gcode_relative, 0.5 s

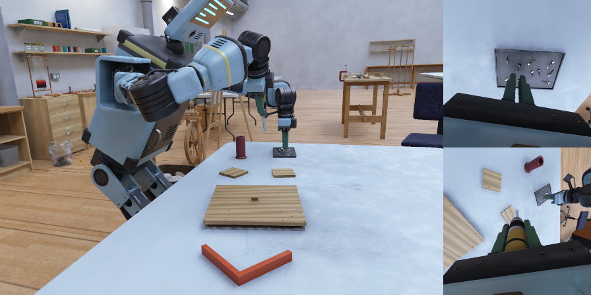R 498 -177 254, 0 53 -85, 2 85 53, 30. L 530 171 41, 0 1 -100, 2 100 1, 8. Base. Camera 695 -1212 385, -30 92 -24, 95 30 -4

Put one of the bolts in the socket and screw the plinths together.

T1 G91 G1 X0.0 Y0.0 Z0.0 A0.0 B0.0 C0.0 S0.0
T2 G91 G1 X-8.4 Y0.7 Z-18.6 A-0.5 B-0.2 C0.5 S17.9
